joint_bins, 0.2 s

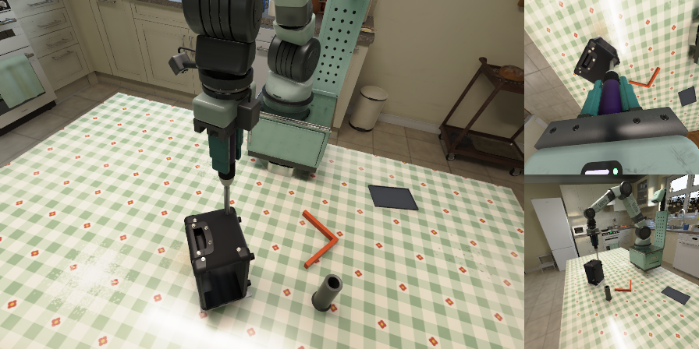R joints 18 20 19 101 -7 60 -78, 457 -49 360, 0 0 -100, -99 14 0, 30. Camera 764 76 651, -70 -14 -70, -28 95 9

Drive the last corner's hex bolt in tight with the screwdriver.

128 128 128 128 128 128 128 0
